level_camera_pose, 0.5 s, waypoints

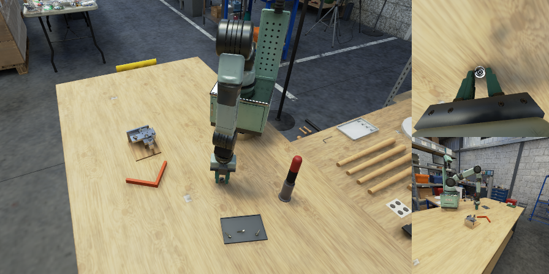R 73 821 678, 0 100 0, 100 0 -7, 28. Camera 841, 1 66 75, 100 -1 0
R518705419500600500600500493028

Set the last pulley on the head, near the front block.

R518706419500600500600500493000
